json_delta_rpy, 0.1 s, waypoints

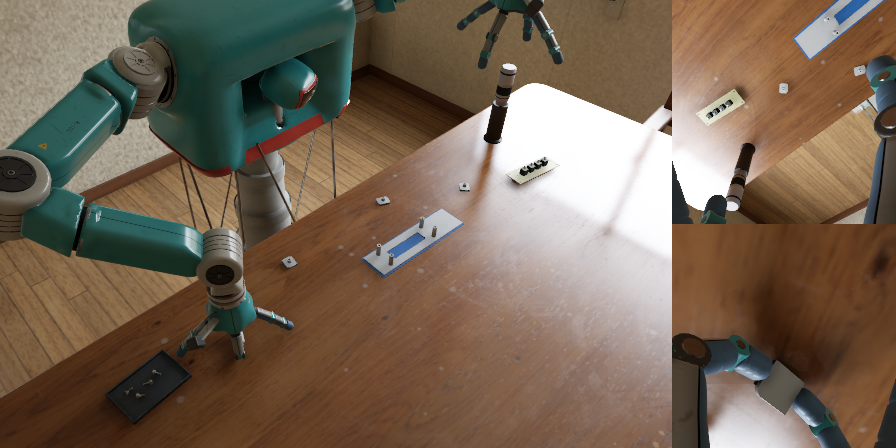R 383 -355 3, 0 1 -100, -89 46 0, 23, tips 0 -19 111, 94 0 110, 0 17 111, -94 0 110. L 462 227 384, 0 1 -100, 3 -100 -1, 126, tips 0 73 123, 96 0 108, 0 -73 123, -96 0 108. Base. Camera 917 -643 816, -52 52 -67, 70 71 1

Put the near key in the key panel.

{"right": {"position": {"x": 0.0, "y": 0.0, "z": -0.3}, "rotation": {"roll": -0.2, "pitch": 0.1, "yaw": -0.2}, "grip": 0.06, "thumb": {"thumb_x": 0.0, "thumb_y": 1.4, "thumb_z": -0.7}, "index": {"index_x": -4.3, "index_y": 0.0, "index_z": 3.4}, "middle": {"middle_x": 0.0, "middle_y": -2.1, "middle_z": -0.8}, "ring": {"ring_x": 4.7, "ring_y": 0.0, "ring_z": 3.4}}, "left": {"position": {"x": 0.3, "y": 0.3, "z": 0.4}, "thumb": {"thumb_x": 0.0, "thumb_y": 0.1, "thumb_z": -0.1}, "index": {"index_x": 0.3, "index_y": 0.0, "index_z": -0.3}, "middle": {"middle_x": 0.0, "middle_y": -0.1, "middle_z": 0.0}, "ring": {"ring_x": -0.3, "ring_y": 0.0, "ring_z": -0.3}}, "base": {"forward": 0.3, "left": 0.1, "turn_left": -0.1}}
